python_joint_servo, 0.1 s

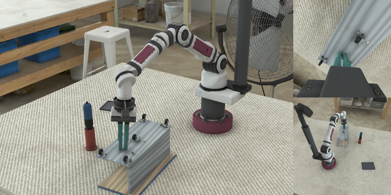R joints 4 49 65 -22 73 119, 533 -41 139, 8 -3 -100, -61 79 -7, 6. Camera 1475 824 887, -71 -57 -41, -61 79 -3
arm.servo_j([0.067, 0.852, 1.128, -0.376, 1.270, 2.070])
arm.gripper.move(0.006)

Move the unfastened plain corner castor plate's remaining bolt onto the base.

arm.servo_j([0.067, 0.855, 1.124, -0.376, 1.272, 2.067])
arm.gripper.move(0.007)
